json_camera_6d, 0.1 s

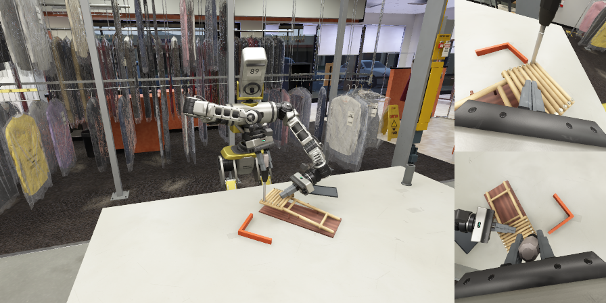R 161 62 1023, 27 96 2, -78 23 -58, 27. L 244 191 1098, -85 52 -4, -24 -31 92, 0. Base. Camera 630, -2 -94 -34
{"right": {"position": [0.161, 0.062, 1.023], "rotation": [0.566, -0.140, -0.812, -0.780, 0.229, -0.583], "gripper": 0.027}, "left": {"position": [0.244, 0.191, 1.098], "rotation": [-0.466, -0.793, -0.393, -0.241, -0.314, 0.918], "gripper": 0.000}, "base": [0.000, 0.000, 0.000]}

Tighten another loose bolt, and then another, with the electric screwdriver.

{"right": {"position": [0.165, 0.056, 1.017], "rotation": [0.567, -0.135, -0.812, -0.779, 0.230, -0.583], "gripper": 0.000}, "left": {"position": [0.245, 0.196, 1.101], "rotation": [-0.474, -0.785, -0.399, -0.240, -0.320, 0.916], "gripper": 0.005}, "base": [0.000, 0.000, 0.000]}
